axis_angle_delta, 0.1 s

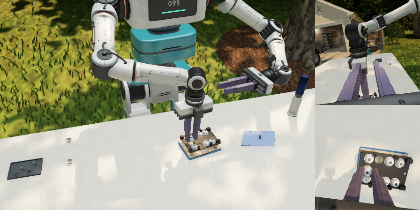R 464 -50 66, 0 0 -100, -3 100 0, 21. L 432 88 235, 1 -100 0, -100 -1 0, 30. Base. Camera 1190 -456 831, -75 28 -60, 35 94 0

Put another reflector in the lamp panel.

right position: 0.1 0.1 -0.5; rotation: 0.35 0.94 0.00 0.5; gripper: 1.8
left position: 0.0 0.0 0.0
